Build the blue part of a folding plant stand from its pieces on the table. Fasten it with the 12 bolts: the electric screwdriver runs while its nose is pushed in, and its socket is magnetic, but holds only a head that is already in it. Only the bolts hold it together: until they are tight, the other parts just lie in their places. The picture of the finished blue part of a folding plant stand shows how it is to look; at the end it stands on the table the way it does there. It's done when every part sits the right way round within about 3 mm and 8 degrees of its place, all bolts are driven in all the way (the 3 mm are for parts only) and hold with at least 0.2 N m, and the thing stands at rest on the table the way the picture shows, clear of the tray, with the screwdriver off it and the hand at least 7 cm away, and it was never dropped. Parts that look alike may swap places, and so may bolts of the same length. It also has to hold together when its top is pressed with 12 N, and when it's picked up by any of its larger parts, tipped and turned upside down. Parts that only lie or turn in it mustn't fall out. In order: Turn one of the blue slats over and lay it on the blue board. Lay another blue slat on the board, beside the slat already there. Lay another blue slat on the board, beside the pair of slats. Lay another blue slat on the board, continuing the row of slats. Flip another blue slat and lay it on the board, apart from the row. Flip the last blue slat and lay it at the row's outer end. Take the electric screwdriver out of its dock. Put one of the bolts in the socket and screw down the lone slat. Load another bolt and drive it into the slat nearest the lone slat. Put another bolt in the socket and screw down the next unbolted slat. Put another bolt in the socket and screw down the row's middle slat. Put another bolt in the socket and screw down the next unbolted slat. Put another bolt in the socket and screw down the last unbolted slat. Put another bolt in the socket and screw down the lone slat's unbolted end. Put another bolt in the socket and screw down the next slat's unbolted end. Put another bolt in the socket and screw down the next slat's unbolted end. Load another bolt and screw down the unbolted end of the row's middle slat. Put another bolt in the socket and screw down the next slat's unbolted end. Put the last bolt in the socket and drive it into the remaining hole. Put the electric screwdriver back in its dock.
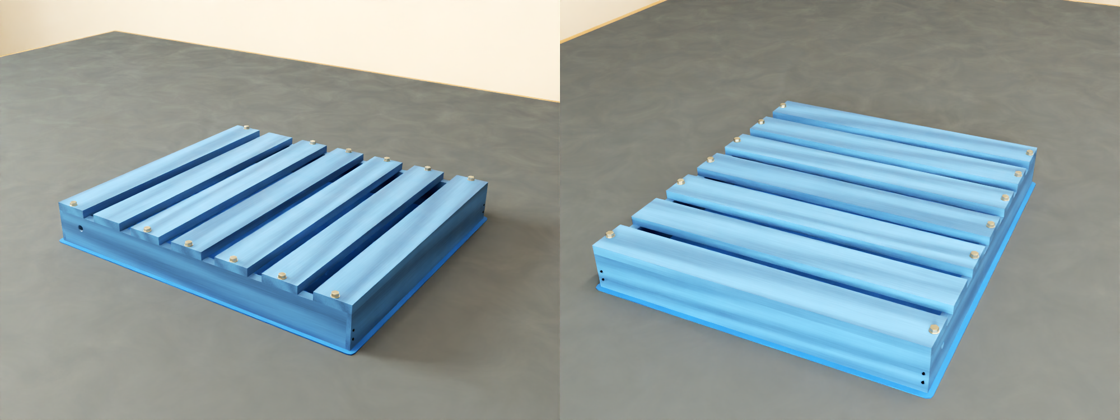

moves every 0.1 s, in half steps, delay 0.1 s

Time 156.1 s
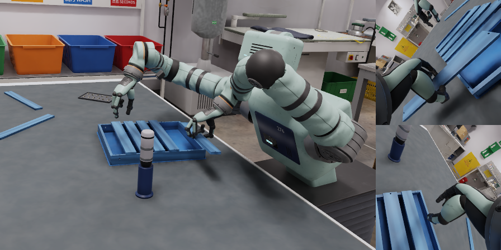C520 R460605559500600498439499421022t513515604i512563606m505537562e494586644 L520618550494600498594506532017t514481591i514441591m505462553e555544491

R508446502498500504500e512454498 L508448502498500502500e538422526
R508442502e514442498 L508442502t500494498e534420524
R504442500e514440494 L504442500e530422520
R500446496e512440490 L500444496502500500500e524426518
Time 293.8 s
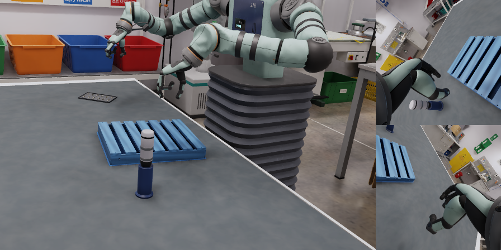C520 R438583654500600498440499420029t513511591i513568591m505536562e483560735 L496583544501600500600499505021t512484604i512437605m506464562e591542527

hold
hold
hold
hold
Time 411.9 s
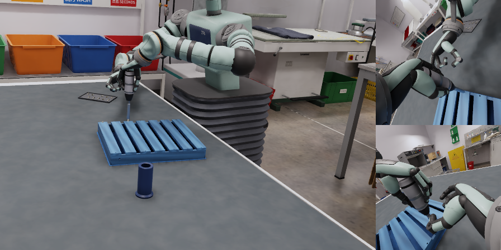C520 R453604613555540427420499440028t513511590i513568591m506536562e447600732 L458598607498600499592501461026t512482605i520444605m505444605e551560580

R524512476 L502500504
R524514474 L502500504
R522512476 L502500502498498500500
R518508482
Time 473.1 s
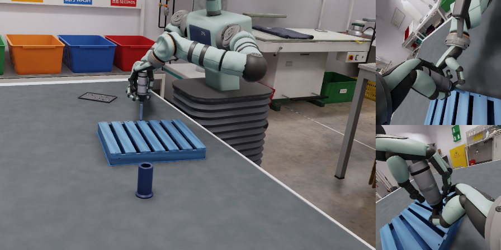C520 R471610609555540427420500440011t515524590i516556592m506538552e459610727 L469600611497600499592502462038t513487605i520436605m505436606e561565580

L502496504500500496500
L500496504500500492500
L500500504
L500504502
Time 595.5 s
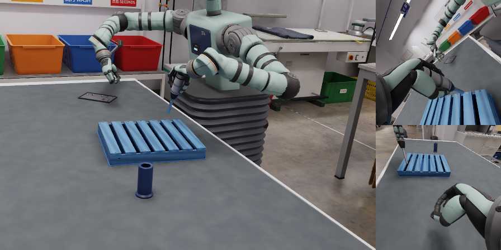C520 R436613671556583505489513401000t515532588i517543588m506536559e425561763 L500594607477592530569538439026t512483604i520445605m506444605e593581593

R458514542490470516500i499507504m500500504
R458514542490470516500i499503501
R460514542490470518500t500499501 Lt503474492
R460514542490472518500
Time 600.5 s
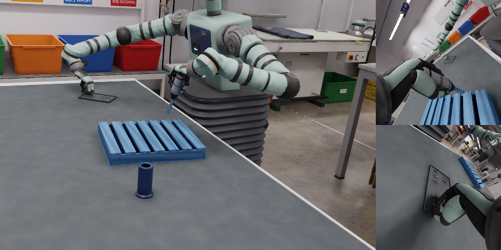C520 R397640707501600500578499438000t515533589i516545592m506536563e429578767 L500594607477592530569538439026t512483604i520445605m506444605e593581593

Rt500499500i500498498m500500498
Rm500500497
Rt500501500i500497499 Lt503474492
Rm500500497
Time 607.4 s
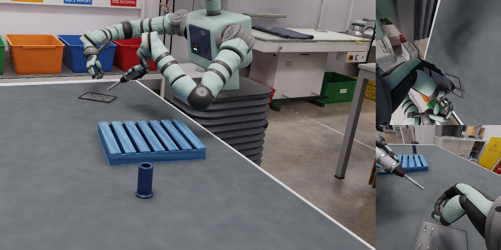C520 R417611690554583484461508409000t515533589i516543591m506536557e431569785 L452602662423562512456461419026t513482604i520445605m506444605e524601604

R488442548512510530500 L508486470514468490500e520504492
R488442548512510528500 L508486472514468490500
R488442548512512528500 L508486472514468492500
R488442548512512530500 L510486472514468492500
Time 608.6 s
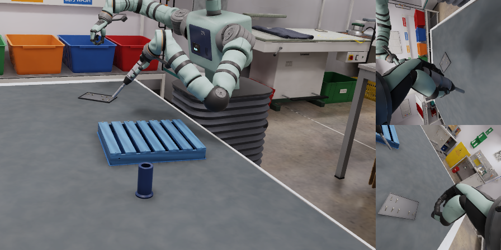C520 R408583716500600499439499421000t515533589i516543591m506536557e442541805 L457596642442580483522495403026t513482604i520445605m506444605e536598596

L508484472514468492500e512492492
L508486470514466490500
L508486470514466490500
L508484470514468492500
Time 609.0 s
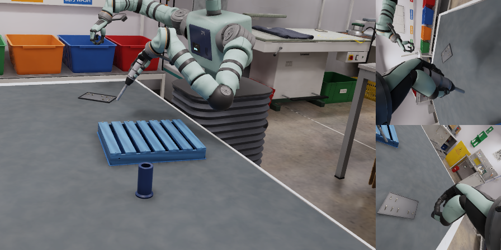C520 R408583716500600499439499421000t515533589i516543591m506536557e441541805 L459593635453586478546503411026t512482604i520445605m506444605e540595593

L508486472512468492500t502475492
L508486472512468490500e506486490
L506486470514468490500
L506486470514468492500
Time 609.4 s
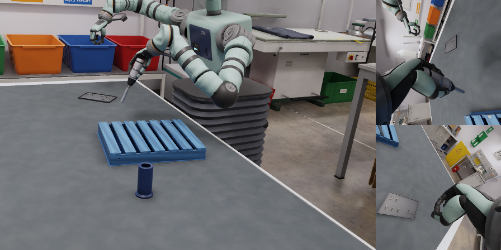C520 R408583716500600499439499421000t515533589i516543591m506536557e441541805 L460591628465591477567507426026t512482604i520445605m506444605e542592590

L508484470514468492500
L508484470514468490500
L508484470512468490500
L508486470512468492500
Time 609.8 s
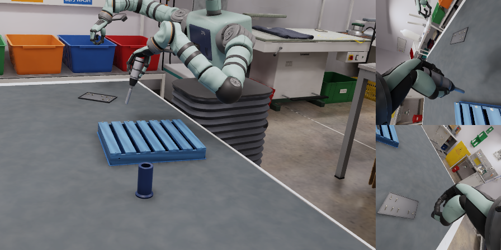C520 R408583716500600499439499421000t515533589i516543591m506536557e441541805 L462589622478595480584509446026t512482604i520445605m506444605e545586587

L508486470514468492500
L508484470514468490500e504480490
L506484470514468490500
L506484468512466490500
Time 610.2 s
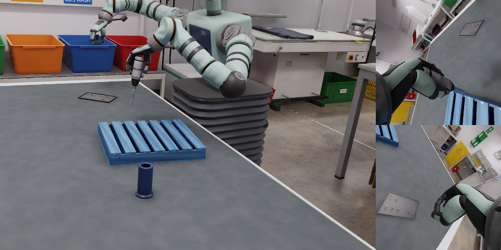C520 R408583716500600499439499421000t515533589i516543591m506536557e441541805 L463586615489599487595507470026t512482604i520445605m506444605e547581584

L506486468512466490500
L508486470514468492500t503475492
L508488472512472492500
L508488476510476492500
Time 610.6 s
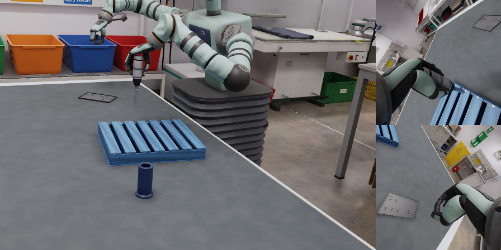C520 R408583716500600499439499421000t515533589i516543591m506536557e441541805 L464584608498600496600502494026t513482604i520445605m506444605e549574582

R502498502 L506490482508480496500
L504490492504488498500
L502492496502494498500
hold
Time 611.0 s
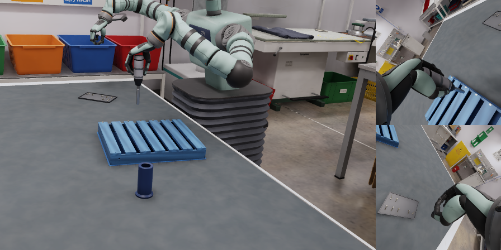C520 R408583716500600499439499421000t515533589i516543591m506536557e441541805 L465583606501600500600499505026t513482604i520445605m506444605e550571581

hold
hold
hold
hold
hold
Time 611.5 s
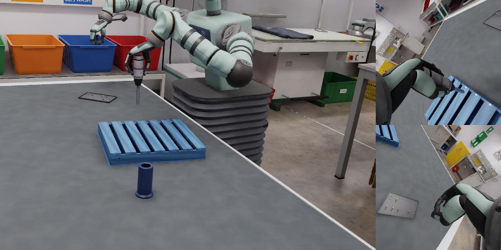C520 R408583716500600499439499421000t515533589i516543591m506536557e441541805 L465583605501600500600499505026t513482604i520445605m506444605e550571581

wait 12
Lm499511496
hold
hold
hold
hold
hold
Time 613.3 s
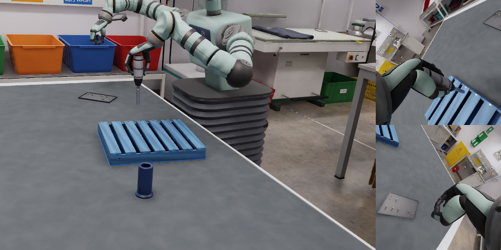C520 R408583716500600499439499421000t515533589i516543591m506536557e441541805 L465583605501600500600499505026t513482604i520445605m505443605e550571581

hold
hold
hold
hold
hold
hold
hold
Lt502475492
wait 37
R502500500500496502500
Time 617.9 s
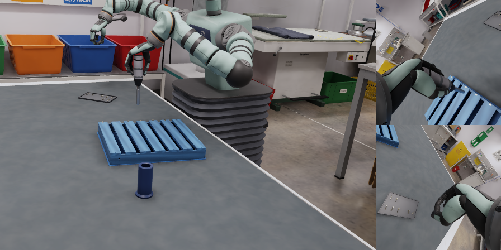C520 R408583716500600499439499421000t515533589i516543591m506536557e441541805 L465583605501600500600499505026t512482604i520445605m505443605e550571581

R500504500500492502500
R498512500500486500500i500499499
R496522498500478500500t500499501i500502500m500500502
R494530494498472500500t500498501i499505500m499501503
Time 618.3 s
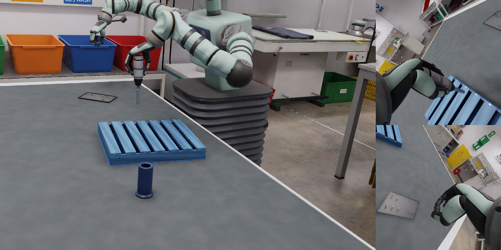C520 R407586715499600499446499416000t515533589i516543591m506536557e441543805 L465583605501600500600499505026t512482604i520445605m505443605e550571581

R492534494498468500500i499505500m499501503
R492536494500464500500m500500502
R492536494500464500500t500499500m500500502
R490536494500464500500
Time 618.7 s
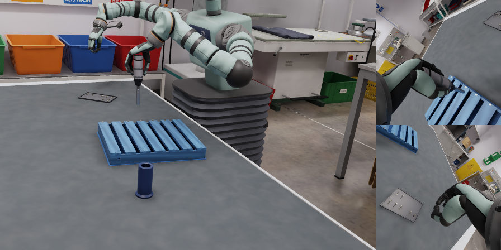C520 R405594714500600499469499405000t515531590i515548591m505537561e439550803 L465583605501600500600499505026t512482604i520445605m505443605e550571581

R492538496500464500500m500500501
R492538496500464502500
R492536494500464502500
R492536494500464500500
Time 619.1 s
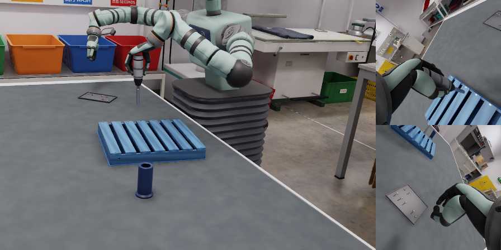C520 R402603712500600499497499400000t515531590i515549592m505537562e435558798 L465583605501600500600499505026t512482604i520445605m505443605e550571581

R492536494500464500500
R492536494500464502500
R492536494500466502500
R492536494500466500500
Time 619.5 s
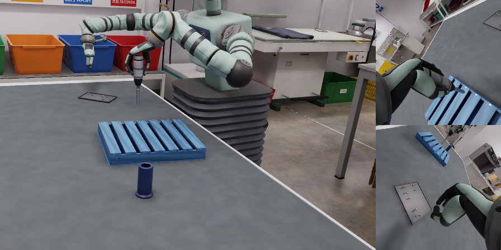C520 R399612710501600499525499403000t515531590i515549592m505537562e433566791 L465583605501600500600499505026t512482604i520445605m505443605e550571581

R492536494500464500500
R492536494500464502500
R492538494500464502500
R494534494502468500500
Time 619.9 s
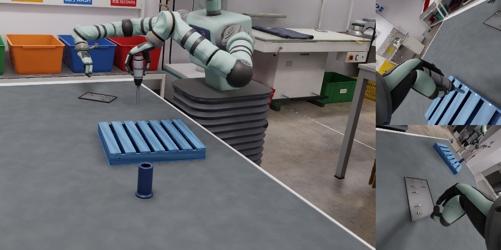C520 R397621709501600498550498414000t515531590i515549592m505537562e430572781 L465583605501600500600499505026t512482604i520445605m505443605e550571581

R494530494502472500500
R496522496500478502500
R498514498500484502500
R500506500500492502500
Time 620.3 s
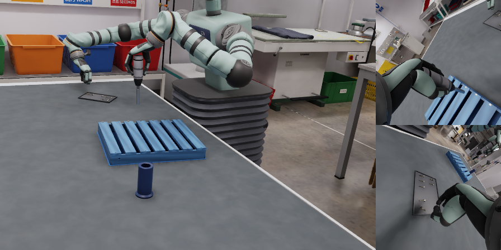C520 R395628707502600499567498426000t515531590i515549592m505537562e429576773 L465583605501600500600499505026t512482604i520445605m505443605e550571581

hold
R502496502
hold
hold
hold
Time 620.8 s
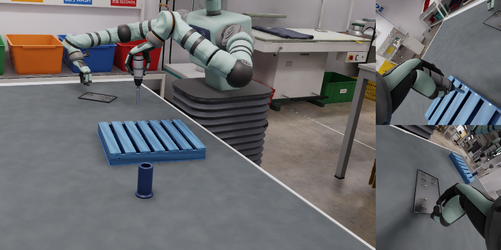C520 R395629707501600499568499427000t515531590i515549592m505537562e429576773 L465583605501600500600499505026t512482604i520445605m505443605e550571581

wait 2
R502498502
R504504502
R506512504 Lm500512495
R508522504502498500500 Li498514495
R508528504e502510490
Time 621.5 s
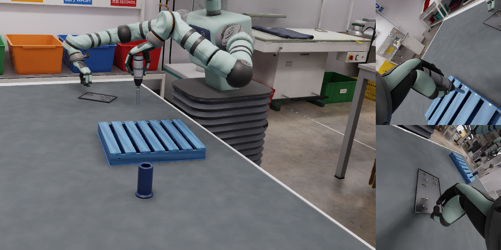C520 R395631707501600499568499427000t515531590i515549592m505537562e429577773 L465583605501600500600499505026t512482604i520445605m505443605e550571581

R508530504
R506526504
R504518502
R502512502
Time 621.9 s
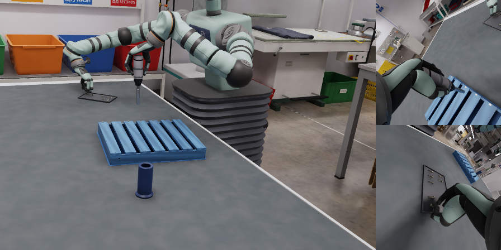C520 R397638708501600500569499427000t515531590i515549592m505537562e430580772 L465583605501600500600499505026t512482604i520445605m505443605e550571581

R502506502
R502502502
R504502500
R506502498t500499501 L502496502
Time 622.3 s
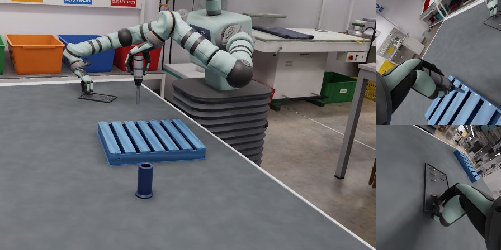C520 R396639708501600500569499428000t514531590i515549592m505537562e430581772 L465583605501600500600499505026t512482604i520445605m505443605e550571581

R508502498
R508502496
R508500496
Rt500499502 Lt503475492
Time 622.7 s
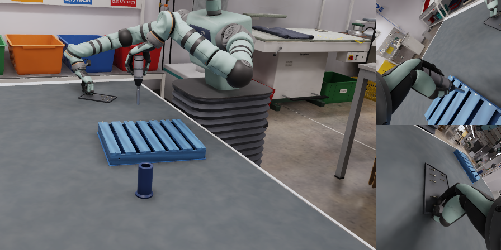C520 R398640707501600500569499427000t515531590i515549592m505537562e430581772 L465583605501600500600499505026t512482604i520445605m505443605e550571581

hold
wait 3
R502500502
hold
R502502502t500502500i500498500
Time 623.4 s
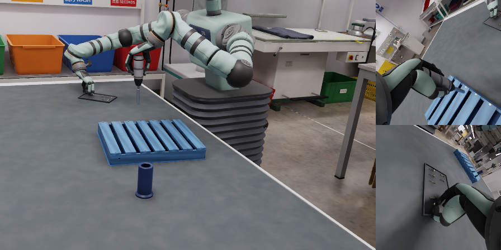C520 R398640707501600500569499427000t515530591i515549592m505537562e430581772 L465583605501600500600499505026t512482604i520445605m505443605e550571581

Rt500505500i501495500
hold
Rt500504500i501495500
Rt500500499i500499500
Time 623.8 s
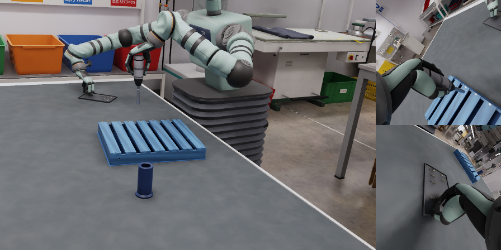C520 R398640706501600500569499427000t515534591i516545592m505537562e431581772 L465583605501600500600499505026t512482604i520445605m505443605e550571581

Rt500501498i500499499m500500498
Rm500500497
Rt500503499i500498499
Rm500500497
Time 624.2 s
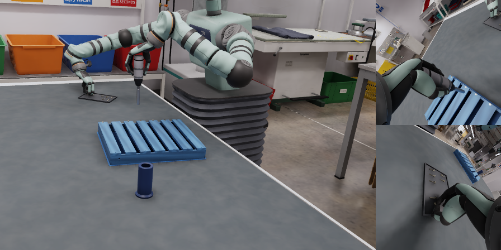C520 R398640706501600500569499427000t515534590i516545591m505537559e431581772 L465583605501600500600499505026t512482604i520445605m505443605e550571581

hold
hold
hold
Rt501502499
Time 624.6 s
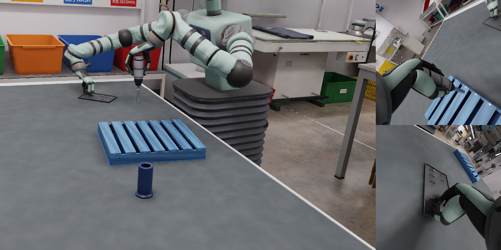C520 R398640707501600500569499427000t514534590i516545591m505537557e431581772 L465583605501600500600499505026t512482604i520445605m505443605e550571581

hold
R502498502 L502496502500502502500
R502494502 L502496504498506504500
R502486502 L502498510494512506500e496524506
